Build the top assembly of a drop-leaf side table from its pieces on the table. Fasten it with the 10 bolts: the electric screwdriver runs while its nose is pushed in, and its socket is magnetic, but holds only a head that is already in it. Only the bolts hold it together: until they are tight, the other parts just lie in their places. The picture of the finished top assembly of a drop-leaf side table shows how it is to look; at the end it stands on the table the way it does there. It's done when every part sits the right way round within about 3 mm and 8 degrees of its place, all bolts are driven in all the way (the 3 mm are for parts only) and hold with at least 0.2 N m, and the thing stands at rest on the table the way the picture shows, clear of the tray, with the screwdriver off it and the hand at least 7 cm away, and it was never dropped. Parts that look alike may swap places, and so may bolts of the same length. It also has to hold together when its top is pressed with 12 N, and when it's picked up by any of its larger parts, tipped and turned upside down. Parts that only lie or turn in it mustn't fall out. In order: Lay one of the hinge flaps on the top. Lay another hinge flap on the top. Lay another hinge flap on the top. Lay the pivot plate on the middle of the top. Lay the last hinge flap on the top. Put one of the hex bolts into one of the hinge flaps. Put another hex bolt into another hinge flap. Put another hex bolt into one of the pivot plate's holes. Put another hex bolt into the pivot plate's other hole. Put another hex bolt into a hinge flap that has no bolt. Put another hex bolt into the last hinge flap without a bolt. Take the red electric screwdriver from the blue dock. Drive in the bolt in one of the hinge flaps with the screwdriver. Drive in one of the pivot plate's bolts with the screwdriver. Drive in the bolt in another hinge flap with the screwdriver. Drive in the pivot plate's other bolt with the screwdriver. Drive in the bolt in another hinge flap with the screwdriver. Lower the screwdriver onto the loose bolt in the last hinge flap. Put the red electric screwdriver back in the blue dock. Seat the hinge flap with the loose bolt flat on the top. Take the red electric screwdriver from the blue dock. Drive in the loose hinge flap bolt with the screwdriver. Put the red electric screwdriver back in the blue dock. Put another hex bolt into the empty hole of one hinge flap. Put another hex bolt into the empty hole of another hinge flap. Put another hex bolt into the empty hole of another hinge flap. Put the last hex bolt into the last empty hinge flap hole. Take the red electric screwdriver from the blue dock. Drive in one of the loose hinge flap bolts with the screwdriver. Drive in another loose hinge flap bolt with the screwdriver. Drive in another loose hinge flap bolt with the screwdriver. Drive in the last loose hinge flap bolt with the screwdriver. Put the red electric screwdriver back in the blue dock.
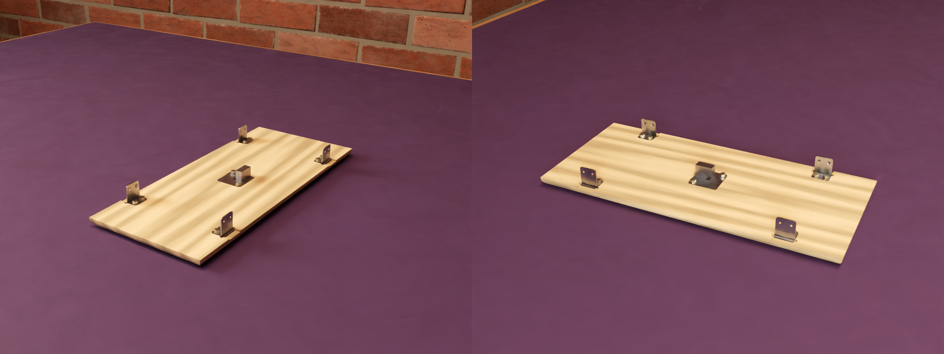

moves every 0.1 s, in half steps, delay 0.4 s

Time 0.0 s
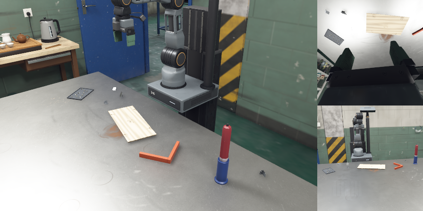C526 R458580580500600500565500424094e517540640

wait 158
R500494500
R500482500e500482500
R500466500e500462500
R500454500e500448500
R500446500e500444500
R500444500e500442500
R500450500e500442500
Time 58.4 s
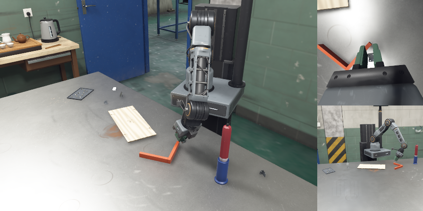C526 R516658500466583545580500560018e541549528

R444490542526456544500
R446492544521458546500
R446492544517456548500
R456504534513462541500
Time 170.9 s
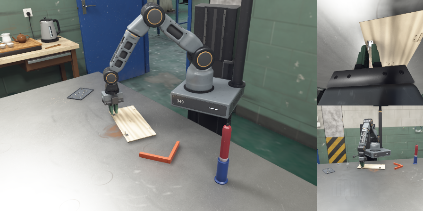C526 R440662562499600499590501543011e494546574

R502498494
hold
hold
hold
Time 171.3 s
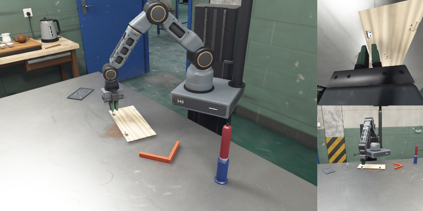C526 R442657558501600500590500543011e496544573

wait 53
R500500503500502500515
R495498512500508500500
R490492525500518500500
R483486543500536500500
R476480561500550500500
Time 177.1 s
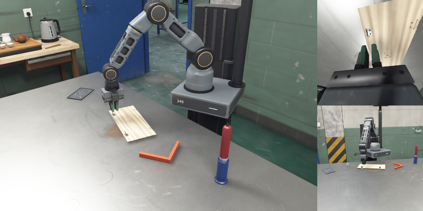C526 R442657558501600500590499543011e496544573

R471478572500558500500
R471478580500562500500
R469480581501564498500
R468478583501566498500
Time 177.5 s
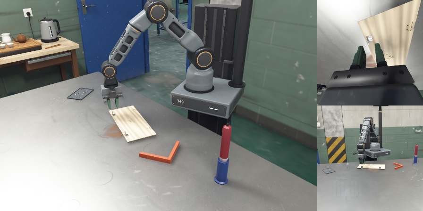C526 R439655567501600499598499520026e496543577

R471478582502566501500
R472476578502564501500
R474476572500558500500
R478480562500548500500
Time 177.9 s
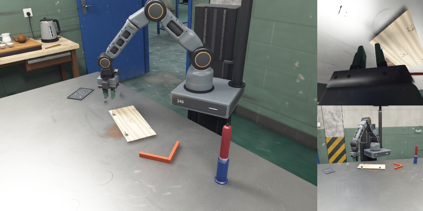C526 R432650584501600499596499472026e495543586

R486488543500534500500
R491494524501520498500
R495498509
R497498503502502501500
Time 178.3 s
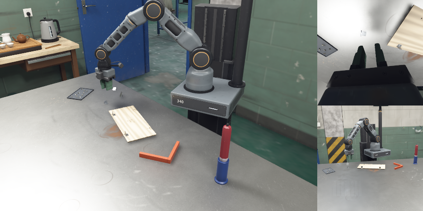C526 R427645600500600499575499434026e494544593

hold
hold
hold
hold
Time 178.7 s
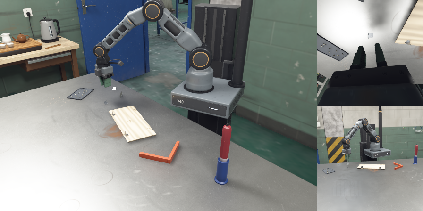C526 R425644603501600500568499427026e494545594

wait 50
R498502499500506500500
R498504499500514500500
R494510501500528500500
R493516502500544500500
R495518503500556500500
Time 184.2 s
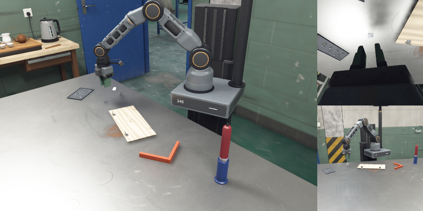C526 R425644603500600500567500426026e494545594

R497520503500564500500
R496520505500566500500
R495524506500568500500
R495524503500568500500
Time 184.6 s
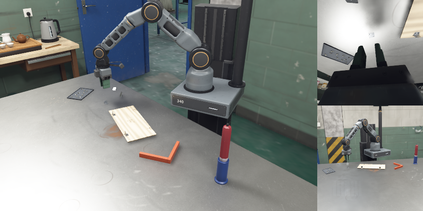C526 R424647604500600500547500412026e492546595

R495524503500568500500
R495522503500566500500
R493520502499566502500
R493522502500568500500
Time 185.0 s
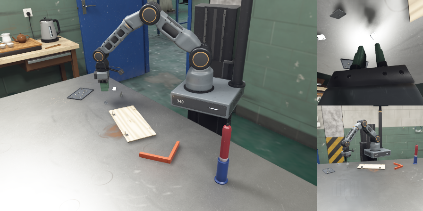C526 R424652605500600500493500400026e489550595

R496522502500568500500
R497520500500564500500
R499518502500558500500
R496514502502544501500
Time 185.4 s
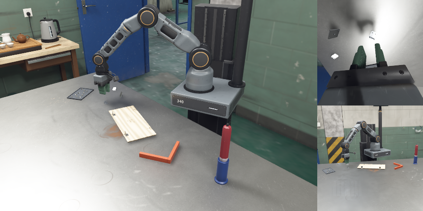C526 R422657605500600500446500416026e487553596

R497510503502528501500
R499506502500514500500
hold
hold
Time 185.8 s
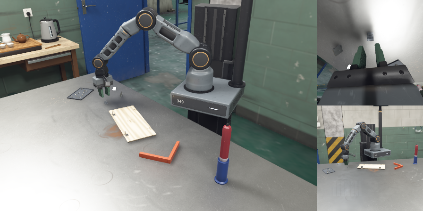C526 R422661605500600500416500446026e485556596

R500498500500500500500
hold
hold
hold
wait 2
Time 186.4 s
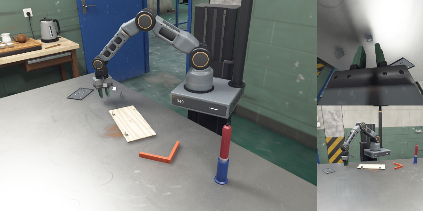C526 R422662606500600500413500451026e485556596

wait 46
R504502495
R507506488
R513514475
R520524460
R523530457500498500500
R516528474
R508522491
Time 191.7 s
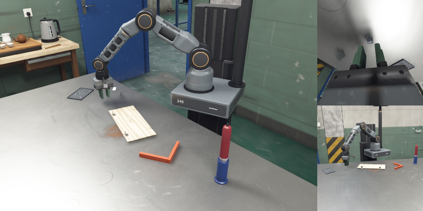C526 R423663603500600500413500451026e485556595

R501514498
R500508500
hold
R500500500
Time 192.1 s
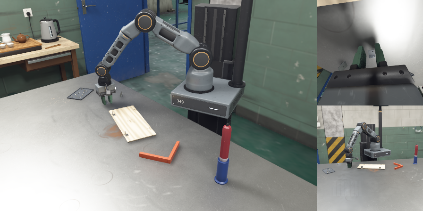C526 R427669597500600501413500451026e484557592

hold
hold
hold
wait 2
R499502502
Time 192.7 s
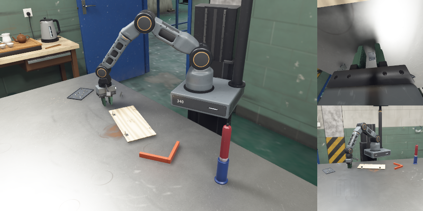C526 R427670597500600500413500451026e483558592

R499504502
R500508500
R498510499
R498508499
R500500500
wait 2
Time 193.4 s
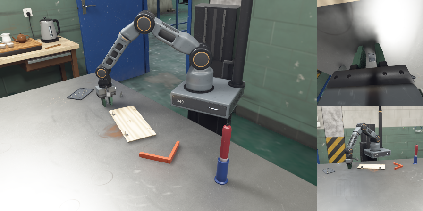C526 R426671597500600500413500451026e483558592

hold
hold
hold
hold
hold
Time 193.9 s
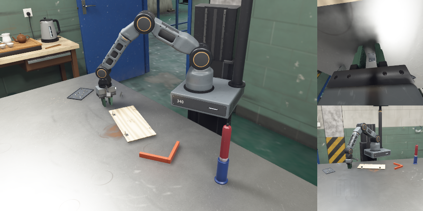C526 R426671597500600500413500451026e483558592

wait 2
R500500500500500500497
R498500499
hold
R500500500500500500497
hold
R500500500500500500497
hold
R500500500500500500497
hold
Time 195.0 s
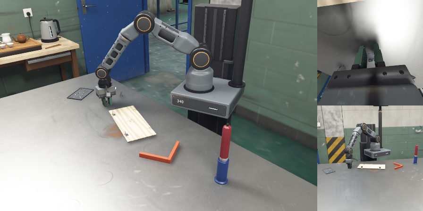C526 R426671597500600500413500451021e483558592

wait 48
R500496500
R500488500
R506478499494502498500
R518472491482512490500
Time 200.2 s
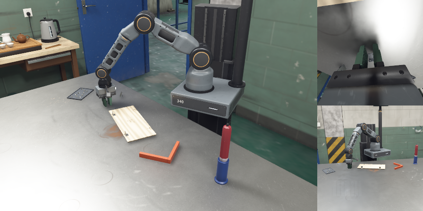C526 R426671597500600500413500451018e483558592

R531472481466520482500
R537480474453526479500
R543486470444530480500
R544488469440532482500
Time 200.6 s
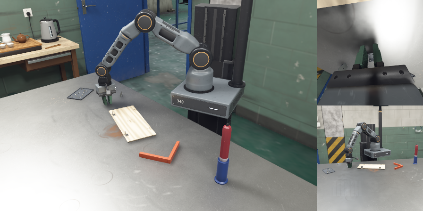C526 R428667596503600494411500454018e485556593

R543484470439532483500
R541482472438532488500
R541480472437532492500
R543480473437532495500
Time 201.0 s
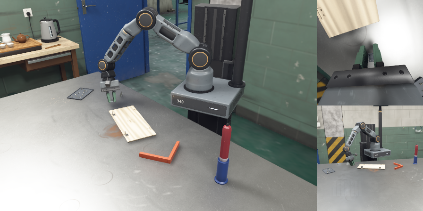C526 R437663590511589456403500474018e486555601

R542480475436532499500
R538480477438532503500
R535486480441532506500
R527502483451526506500
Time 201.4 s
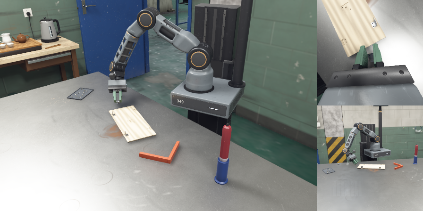C526 R444659584504564423400500495018e487557607

R520514488466518506500
R511518493482508503500
R504514498
R501508498
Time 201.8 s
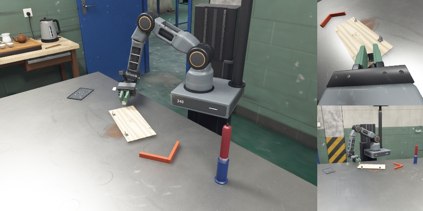C526 R452656579482525405402500519018e486562615

hold
hold
hold
hold
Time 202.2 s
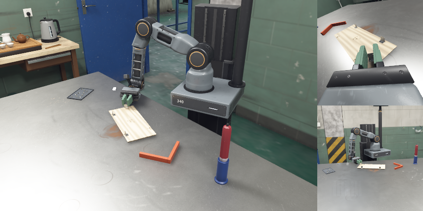C526 R454659578476513404403501524018e484570618

R500500500
hold
R500502500
hold
R500504500
R500506500
R500508500
R499508502
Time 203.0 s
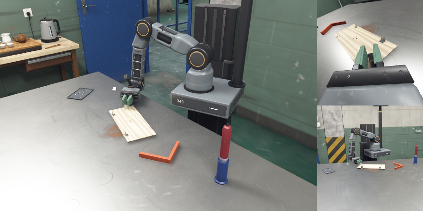C526 R454659578477513404403501524018e483570618

R499508502
R500506500
R500498500
hold
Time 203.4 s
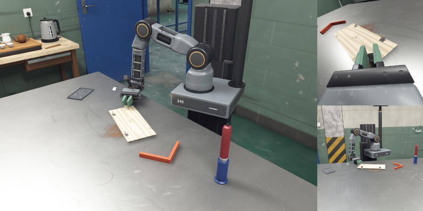C526 R454660578477513404403501524018e483572618

hold
hold
hold
hold
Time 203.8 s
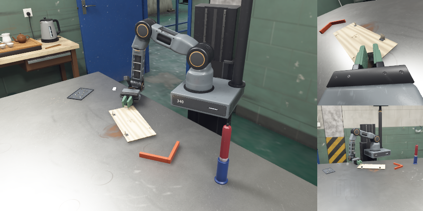C526 R454661578477513404403501524018e483572618

hold
hold
hold
hold
hold
R500500500500500500511
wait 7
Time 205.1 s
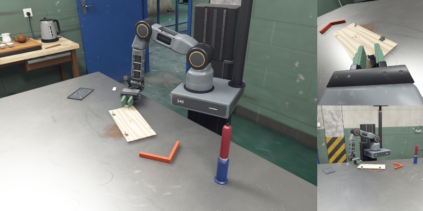C526 R454661578476513404403501524029e483572619

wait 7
R500492500
R503484500503500500500
R503480500513488500500
R503482500524474499500
R501488498534462500500
R503496500540456502500
R503500503543454507500
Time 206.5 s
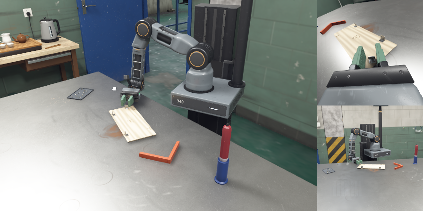C526 R454659578477515404403500523029e484568618

R501502506544454510500
R499502504543454514500
R498504506540456517497
R498502506539456522500
